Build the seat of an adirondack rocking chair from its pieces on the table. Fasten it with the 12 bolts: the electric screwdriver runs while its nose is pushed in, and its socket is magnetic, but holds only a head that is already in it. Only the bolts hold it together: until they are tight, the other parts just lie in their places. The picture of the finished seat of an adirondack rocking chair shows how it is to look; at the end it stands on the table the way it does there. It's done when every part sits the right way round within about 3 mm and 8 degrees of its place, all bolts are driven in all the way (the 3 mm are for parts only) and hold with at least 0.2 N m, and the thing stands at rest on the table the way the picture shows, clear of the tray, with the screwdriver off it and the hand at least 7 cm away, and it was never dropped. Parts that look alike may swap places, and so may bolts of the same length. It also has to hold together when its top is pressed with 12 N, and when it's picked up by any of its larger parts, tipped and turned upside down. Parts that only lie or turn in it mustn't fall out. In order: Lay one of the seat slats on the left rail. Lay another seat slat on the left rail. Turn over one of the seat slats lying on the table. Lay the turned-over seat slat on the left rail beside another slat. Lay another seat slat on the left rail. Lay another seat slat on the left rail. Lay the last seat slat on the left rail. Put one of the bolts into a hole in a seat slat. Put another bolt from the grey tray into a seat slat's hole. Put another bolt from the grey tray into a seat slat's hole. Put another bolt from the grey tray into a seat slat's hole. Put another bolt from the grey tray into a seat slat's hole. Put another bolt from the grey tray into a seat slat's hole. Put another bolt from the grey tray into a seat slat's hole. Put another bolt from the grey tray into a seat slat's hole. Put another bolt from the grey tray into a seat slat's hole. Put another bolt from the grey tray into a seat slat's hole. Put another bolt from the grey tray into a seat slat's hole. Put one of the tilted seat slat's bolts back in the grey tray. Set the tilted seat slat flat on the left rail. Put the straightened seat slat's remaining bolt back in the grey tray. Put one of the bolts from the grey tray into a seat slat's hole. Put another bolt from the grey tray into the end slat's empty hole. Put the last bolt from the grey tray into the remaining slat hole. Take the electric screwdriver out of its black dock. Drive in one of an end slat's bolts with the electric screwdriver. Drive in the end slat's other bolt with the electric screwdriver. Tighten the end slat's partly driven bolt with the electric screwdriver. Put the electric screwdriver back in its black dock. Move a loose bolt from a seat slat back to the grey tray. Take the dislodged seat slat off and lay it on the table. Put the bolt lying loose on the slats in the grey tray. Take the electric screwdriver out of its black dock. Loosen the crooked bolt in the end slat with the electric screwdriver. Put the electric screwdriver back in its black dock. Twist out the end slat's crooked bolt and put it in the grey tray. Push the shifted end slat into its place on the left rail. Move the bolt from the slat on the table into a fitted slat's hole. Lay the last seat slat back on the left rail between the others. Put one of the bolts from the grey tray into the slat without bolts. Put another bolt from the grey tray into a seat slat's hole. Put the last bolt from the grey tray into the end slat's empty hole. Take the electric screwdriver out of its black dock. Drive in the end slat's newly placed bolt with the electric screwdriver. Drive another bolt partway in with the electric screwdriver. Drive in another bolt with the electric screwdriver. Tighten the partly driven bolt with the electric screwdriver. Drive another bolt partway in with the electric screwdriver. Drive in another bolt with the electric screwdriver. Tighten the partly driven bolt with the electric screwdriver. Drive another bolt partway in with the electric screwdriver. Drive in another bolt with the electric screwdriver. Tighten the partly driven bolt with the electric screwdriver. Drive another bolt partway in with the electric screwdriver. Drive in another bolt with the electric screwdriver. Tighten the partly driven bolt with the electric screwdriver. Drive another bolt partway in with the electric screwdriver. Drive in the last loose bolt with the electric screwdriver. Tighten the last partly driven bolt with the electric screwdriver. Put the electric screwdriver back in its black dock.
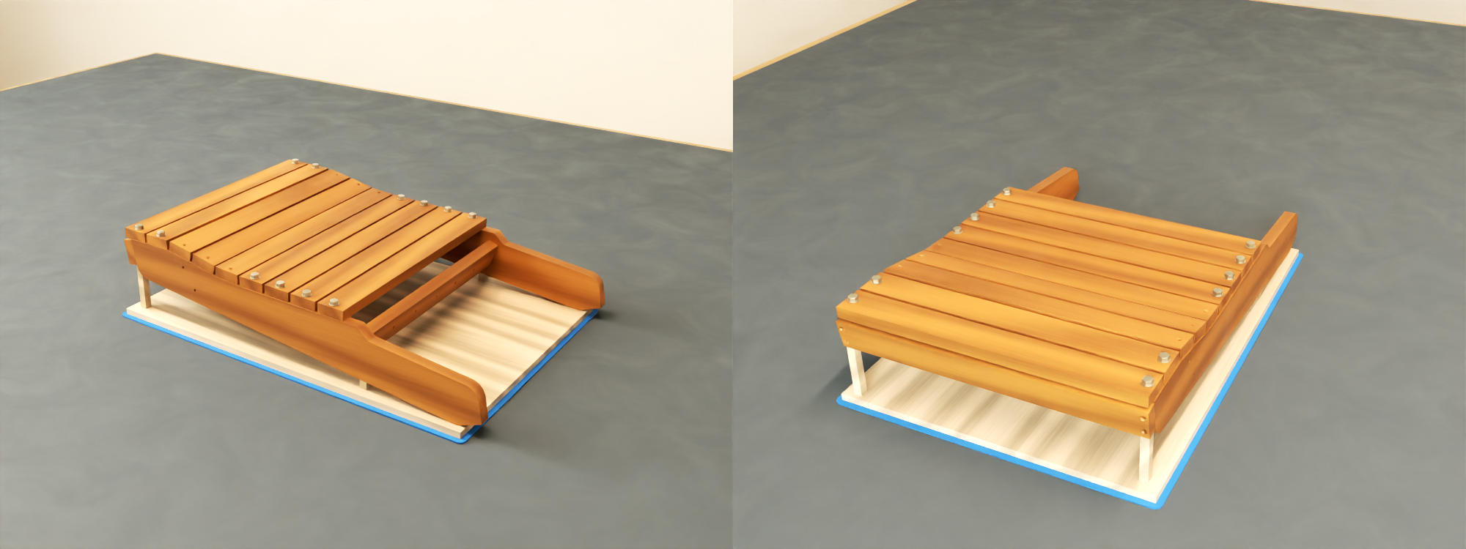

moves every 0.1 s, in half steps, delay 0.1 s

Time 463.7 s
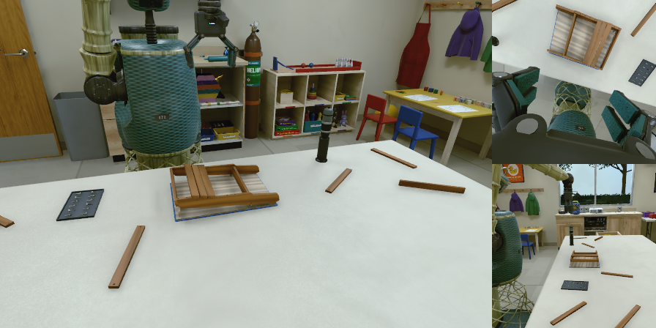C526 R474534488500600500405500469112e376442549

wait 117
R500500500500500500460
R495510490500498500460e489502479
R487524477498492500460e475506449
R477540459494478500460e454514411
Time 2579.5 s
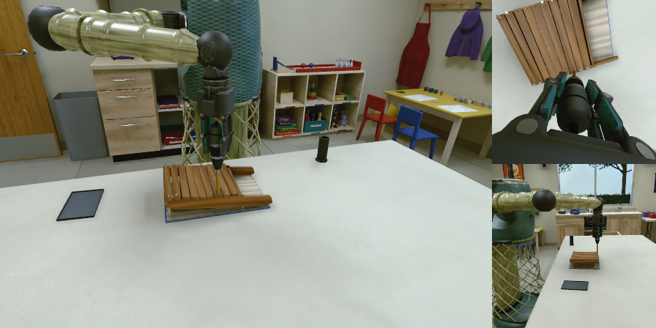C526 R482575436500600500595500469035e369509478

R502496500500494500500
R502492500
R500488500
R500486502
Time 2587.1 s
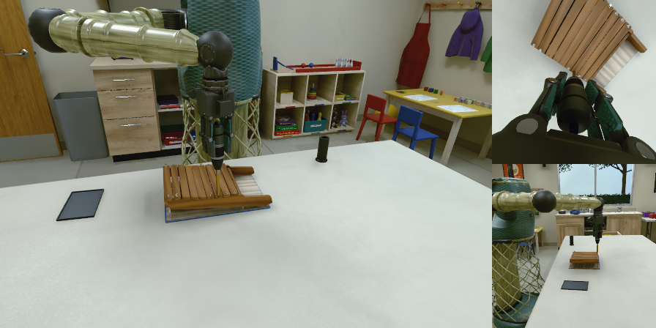C526 R482575435500600500588500547035e369510477

R502500502500600500500
R502500502500586500500
R502500502500566500500
R500500500500540500500
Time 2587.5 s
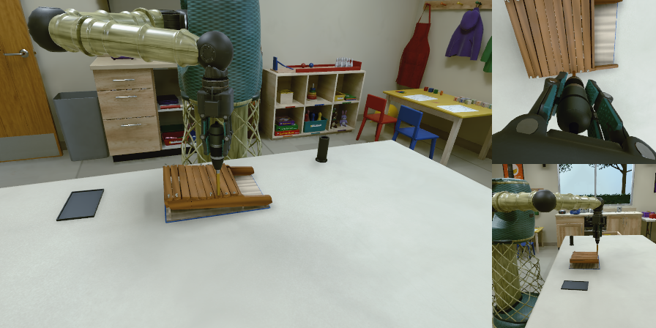C526 R482575436500600500598500481035e369510477

R500500500502516500500
hold
hold
hold
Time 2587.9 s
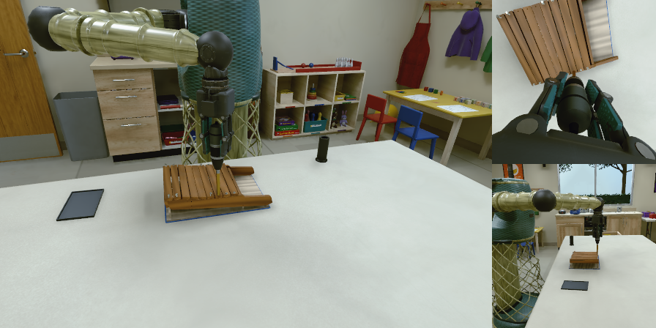C526 R482575436500600500595500469035e369509477

hold
hold
hold
hold
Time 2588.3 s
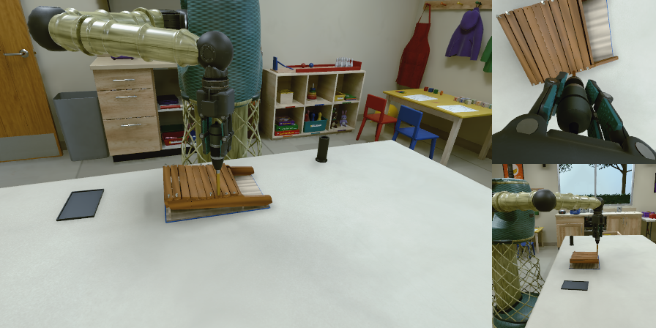C526 R482575436500600500595500469035e369509477

hold
hold
hold
hold
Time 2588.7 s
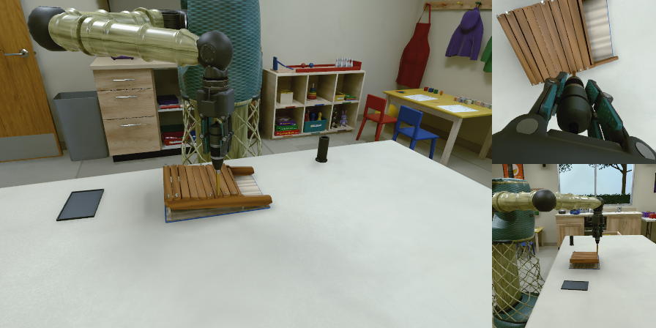C526 R482575436500600500595500469035e369509477

hold
hold
hold
R500498500
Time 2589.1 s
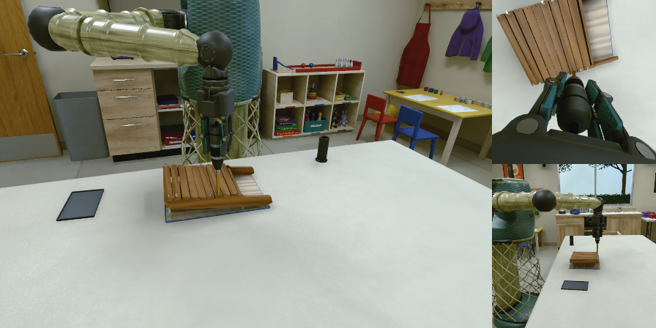C526 R482575436500600500595500469035e369509477

R500496500500496500500
R500492500500494500500
R500488502
R500486502
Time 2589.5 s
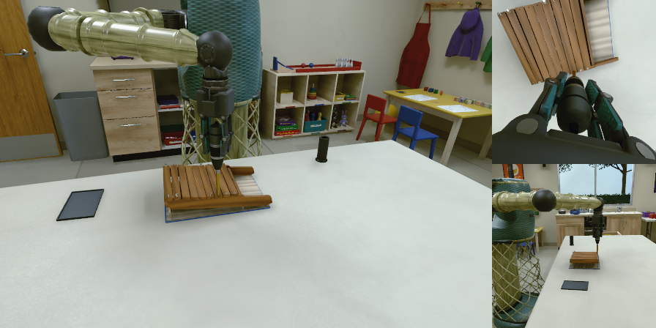C526 R482575435500600500596500472035e369509477

hold
hold
hold
R502498500
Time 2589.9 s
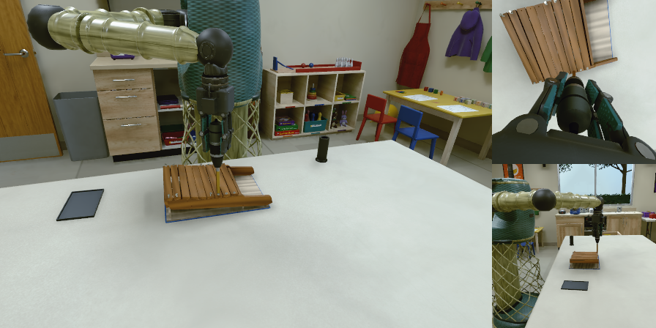C526 R482574436500600500596500472035e369508478

hold
R500496500500490500500
R500496500500470500500
R500498500500446500500
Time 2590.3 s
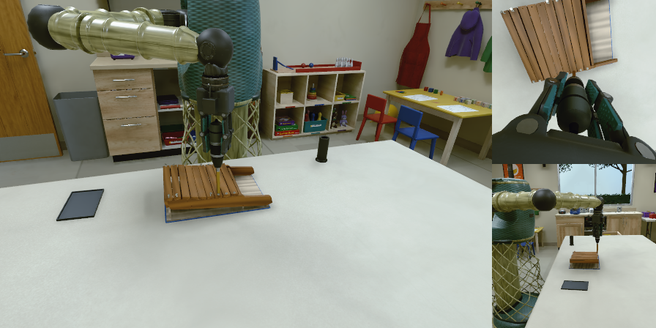C526 R482574436500600500597500475035e369508477

R500498500500422500500e500504500
R500496500500406500500
R500496500500400500500
R500496500500400500500e500502500
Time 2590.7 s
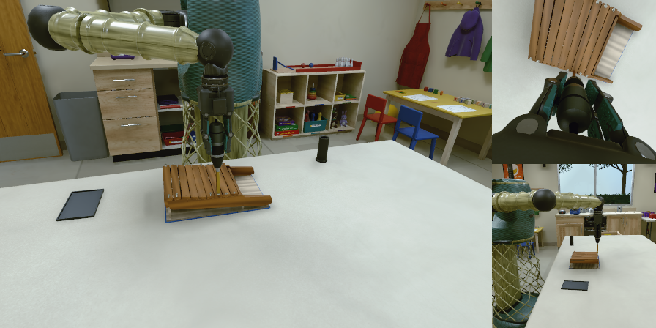C526 R482574435500600500596500529035e369509477

R502498502500398500500
R502498500500400500500
R500496500500400500500e500502500
R500496500502398500500
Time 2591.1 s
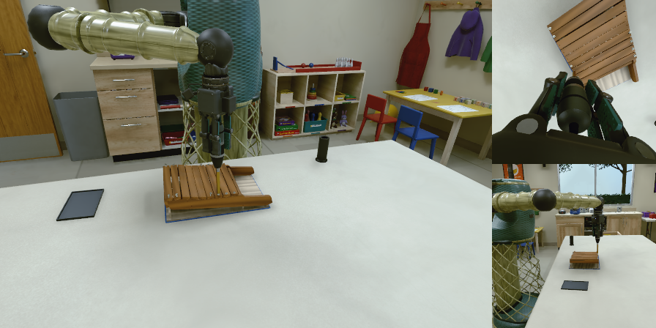C526 R482574435500600500550500586035e370508477

R500498500502398500500
R502498500500398500500
R502498500500398500500e500504500
R502496500500398500500
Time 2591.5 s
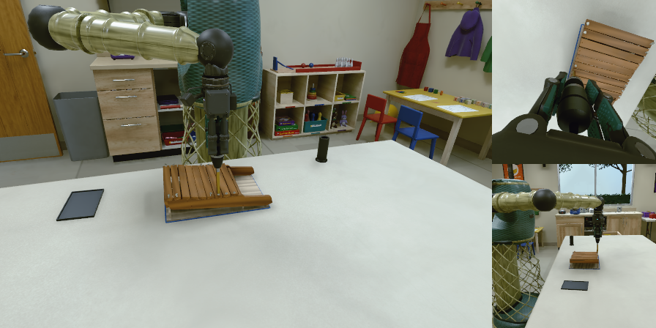C526 R482574435499600500467500594035e370509477

R502498500500400500500
R502498500500398500500
R502498502500398500500e500506500
R502496502500400500500
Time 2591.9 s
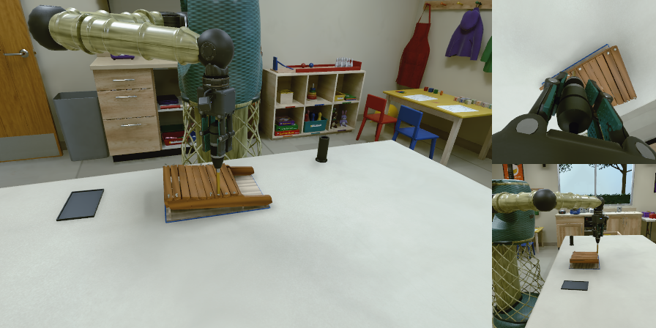C526 R482574435500600500411500546035e370509477

R500498502500400500500
R502496502500398500500
R502496502500398500500e500504500
R502496502500408500500
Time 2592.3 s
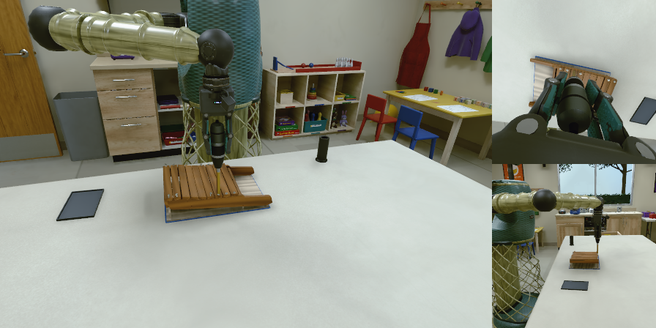C526 R482574435500600500402500481035e370509477

R500498502502428500500
R500498502500452500500
R500500502500478500500
R500500500
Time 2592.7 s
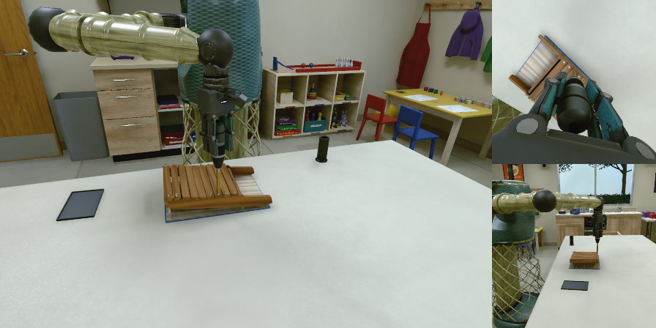C526 R482574435500600500427500432035e370510477

R500502500
hold
R500500504
R498498502
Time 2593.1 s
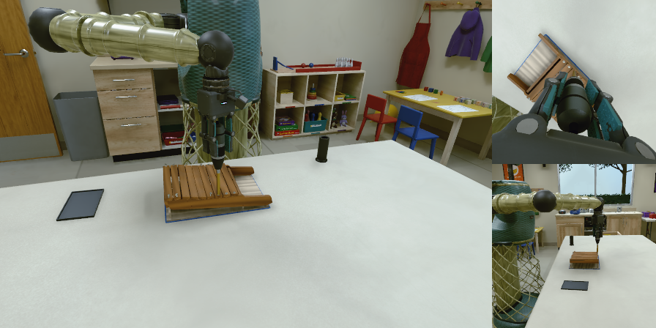C526 R482575435500600500427500431035e370510477

R498498500
R500496498
R502496498
R504496498
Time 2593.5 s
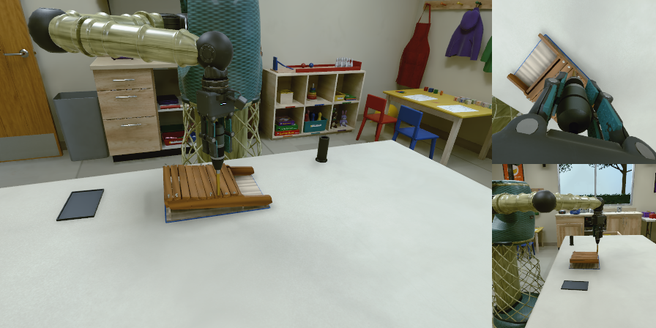C526 R482575435500600500427500431035e369510477

R504496500
R504496502
R502496504
R502498504
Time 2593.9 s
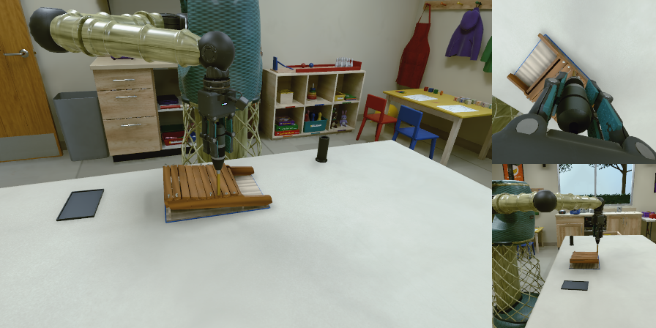C526 R483575435499600500427500431035e370510477

R500498504
R498498504
R498498500
hold
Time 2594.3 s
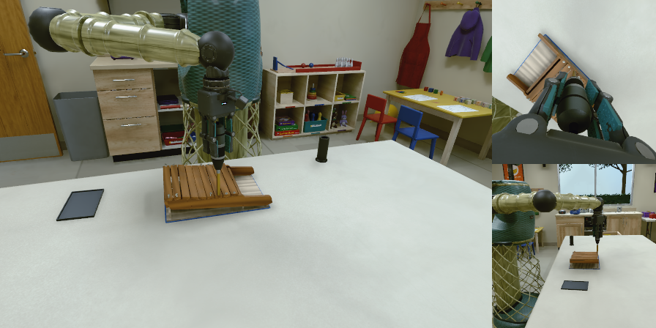C526 R482575435500600499427500431035e370510477

hold
R502500500
hold
R502500502500508500500
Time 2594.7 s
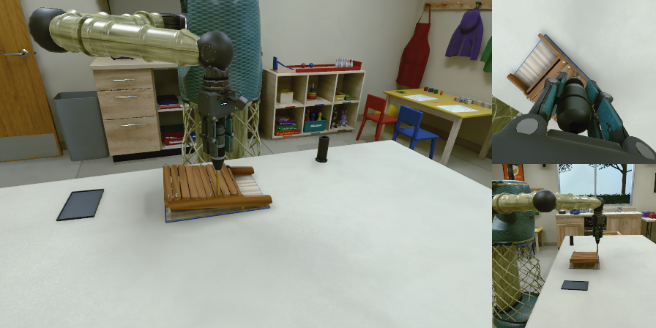C526 R482575435500600500427500431035e370510477

R502500502500528500500
R500500500500556500500e498506500
R500500500500580498500
R500500500500596498500
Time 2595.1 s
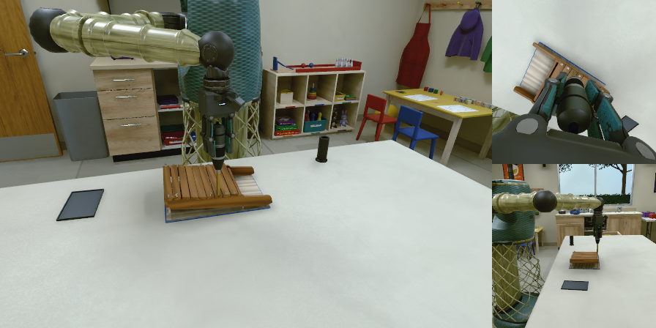C526 R482575435500600500410500456035e370510477

R500500500500600500500e500504500
R500500500500600500500
R500500500500602500500
R500500500500602500500e498504500
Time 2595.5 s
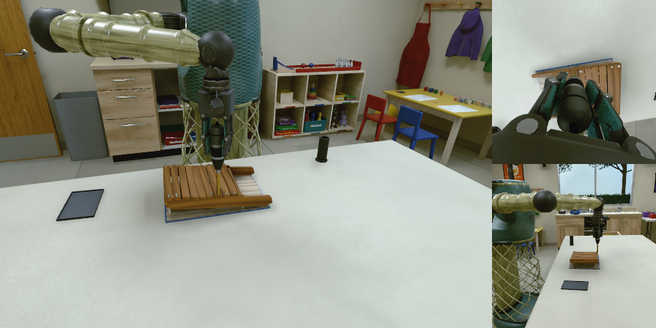C526 R482575435499600500404500529035e370510477

R500500500500602500500
R498500500500602500500
R498500502500602500500e496502500
R500500502500602500500
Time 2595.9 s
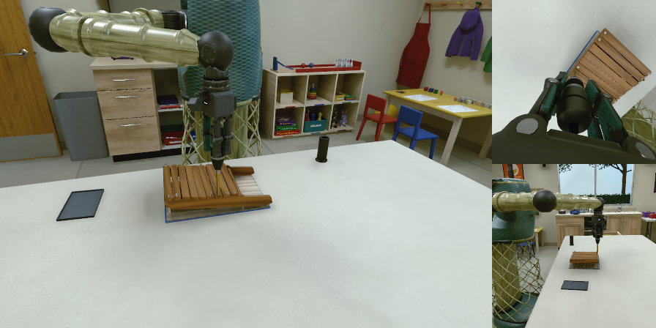C526 R482575435499600500451500587035e370510477

R500500500500602500500
R500500500500602500500e500504500
R500500502500602500500
R500500502500602500500
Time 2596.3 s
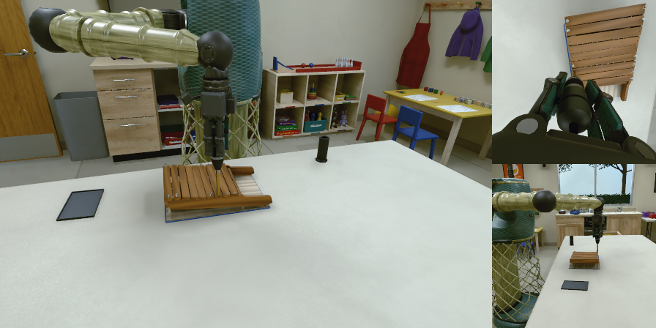C526 R482575435499600500526500597035e370510477

R500500502500602500500e498502500
R500500502500602500500
R500500502500602500500
R500500502500602500500e500504500
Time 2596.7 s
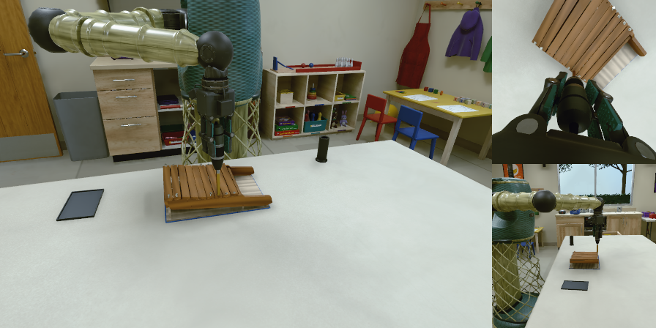C526 R482575435500600500585500552035e369510477

R502500502500602500500
R502500500500592500500
R502500500500574500500
R500500502500548500500e500506500
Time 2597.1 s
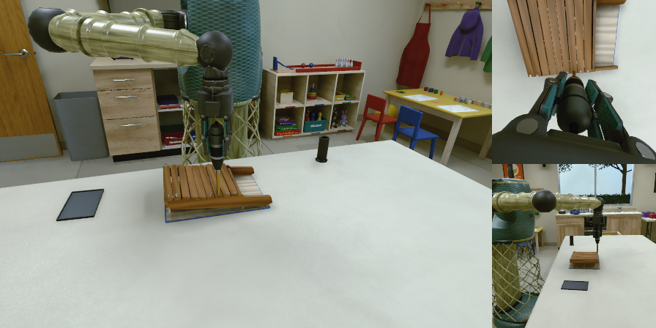C526 R482575435500600500599500484035e369510477

R500500502500522500500
hold
hold
hold
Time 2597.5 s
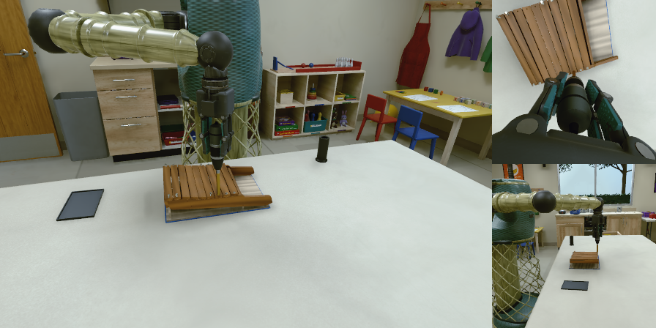C526 R482575436500600500595500469035e369511478

hold
hold
hold
hold
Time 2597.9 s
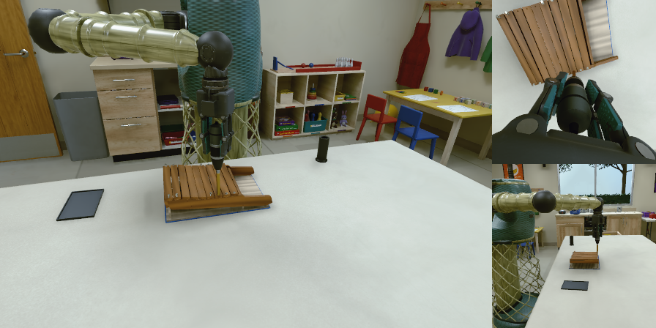C526 R482575436500600500595500469035e369511478

hold
hold
hold
hold
hold
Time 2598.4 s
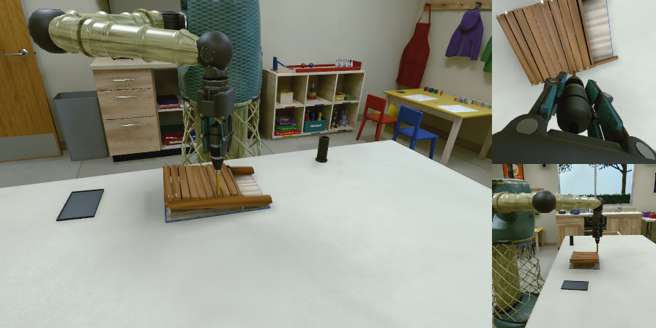C526 R482575436500600500595500469035e369511478

hold
hold
hold
R500498500500496500500
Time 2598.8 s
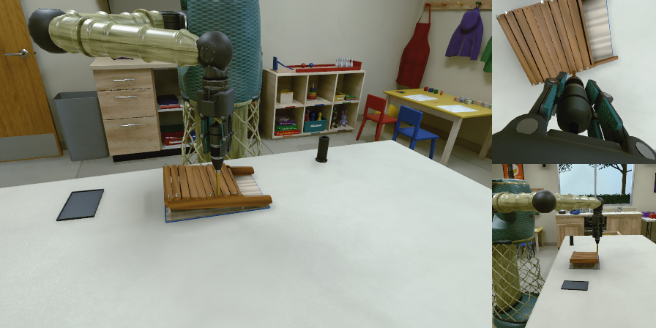C526 R482575436500600500595500469035e369511478

R500494500500494500500
R500490500
R500486500
hold
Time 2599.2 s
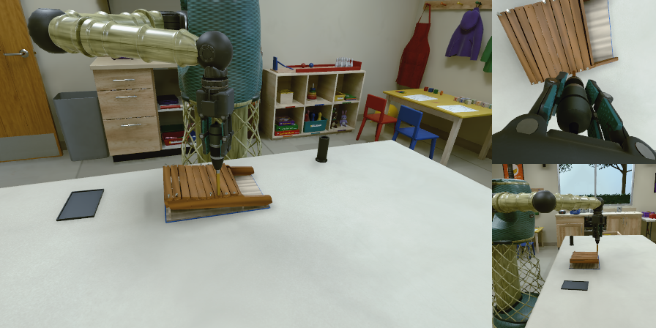C526 R482575436500600500596500472035e369510478

hold
R502498500
hold
hold
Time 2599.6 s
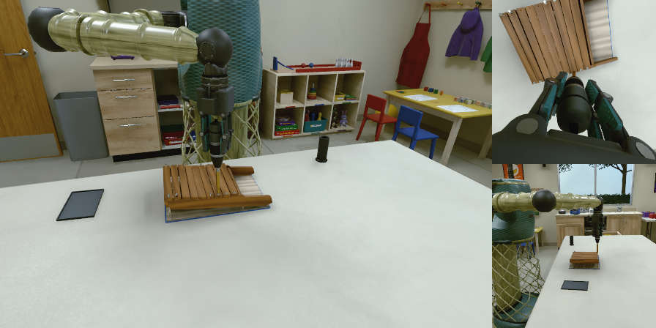C526 R482574435500600500596500472035e369510478

R500496502500496500500
R500498502500478500500
R500498500500456500500
R500498500500430500500e502504500
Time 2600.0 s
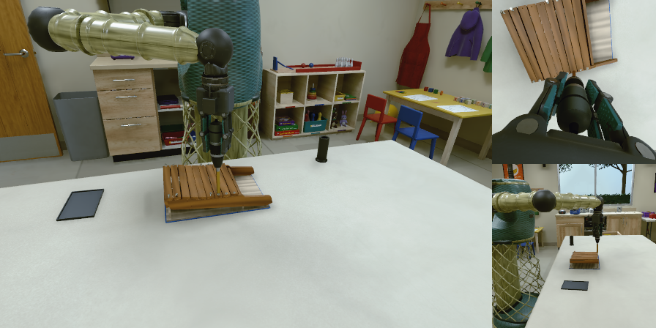C526 R482574436500600500597500475035e369510478

R500496500500410500500
R500496500500402500500
R500492500500400500500
R502498502500398500500e502506498
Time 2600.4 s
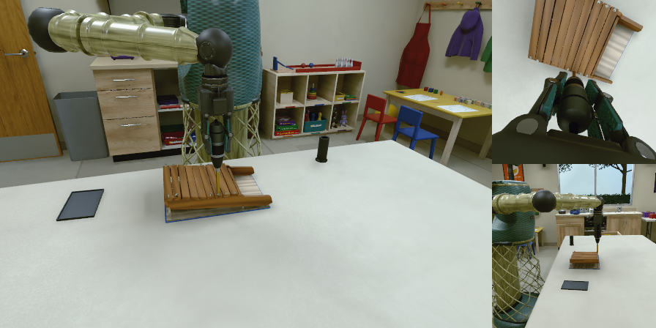C526 R482574435500600500592500539035e369510478

R502498500500400500500
R500500498500398500500
R500500500500398500500e502504500
R500494500500398500500
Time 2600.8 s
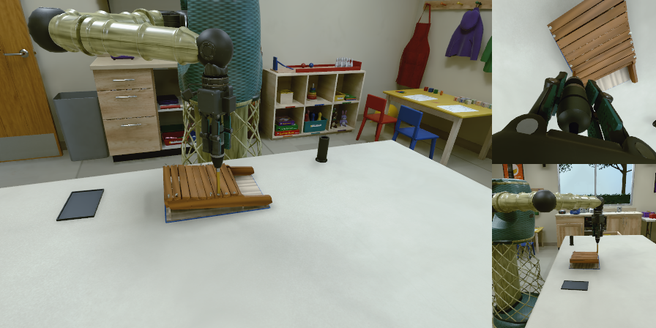C526 R482574435500600500540500592035e369510477

R500496500500398500500
R502494500500400500500
R502498502500400500500e502506498
R502498500500398500500
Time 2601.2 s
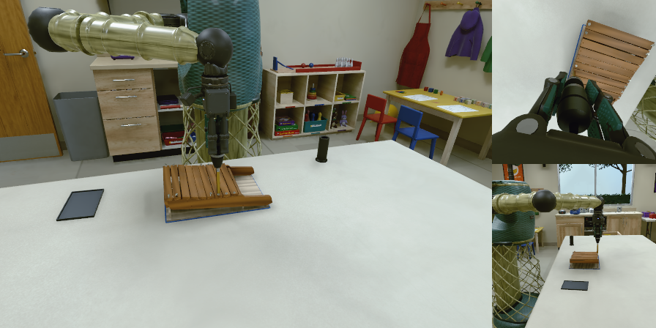C526 R482574435500600500466500594035e369510478

R502500500500400500500
R502500502500398500500e502504500
R502494500500398500500
R500496500500400500500
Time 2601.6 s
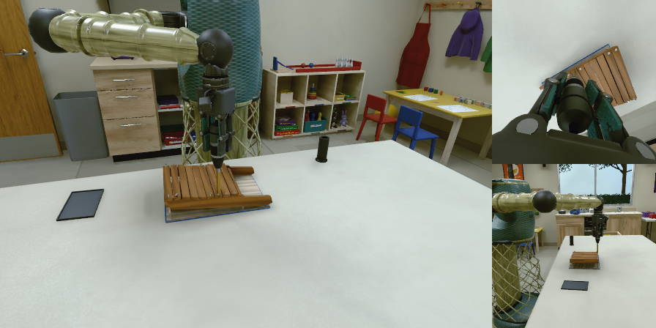C526 R482574435500600500415500553035e370511477

R502494500500398500500
R502500504500398500500e502504498
R502498502500402500500
R500498502500420500500
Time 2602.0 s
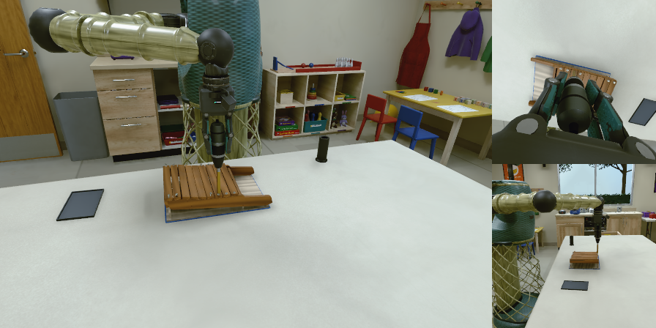C526 R482574435500600500404500470035e370511477

R500500502500442500500
R500498502500468500500
hold
R500500500e500508500
